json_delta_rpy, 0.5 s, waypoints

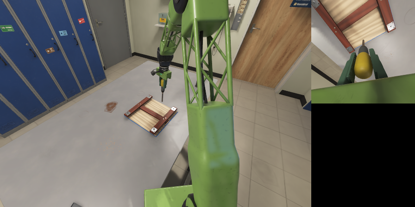R 799 65 212, -3 2 -100, 85 53 -1, 34. Base. Head -5 42. Camera 23 187 748, 74 -7 -67, -9 -100 0

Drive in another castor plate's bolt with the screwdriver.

{"arm": {"position": {"x": 72.4, "y": 79.2, "z": -6.8}, "rotation": {"roll": 0.2, "pitch": -0.2, "yaw": 0.0}, "grip": 0.21}, "base": {"forward": -0.2, "left": 0.1, "turn_left": 0.0}, "head": {"pan": 0.1, "tilt": 0.1}}
